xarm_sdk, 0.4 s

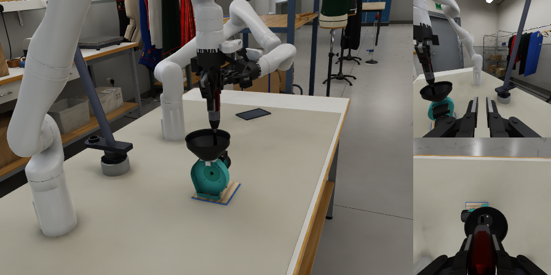R 426 -40 311, 0 1 -100, 3 -100 -1, 30. L 334 241 290, -50 -86 -12, -86 51 0, 14. Camera 821 -890 605, -41 82 -39, 90 42 -6
right.set_servo_cartesian([425.5, -40.3, 310.6, -179.6, 0.2, 1.4])
right.set_gripper_position(298)
left.set_servo_cartesian([334.0, 241.2, 289.8, -178.7, -83.0, -121.8])
left.set_gripper_position(139)

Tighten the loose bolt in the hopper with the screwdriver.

right.set_servo_cartesian([424.5, -41.1, 309.0, -179.6, 0.2, 1.5])
right.set_gripper_position(1)
left.set_servo_cartesian([334.0, 241.2, 289.8, -178.5, -83.2, -122.0])
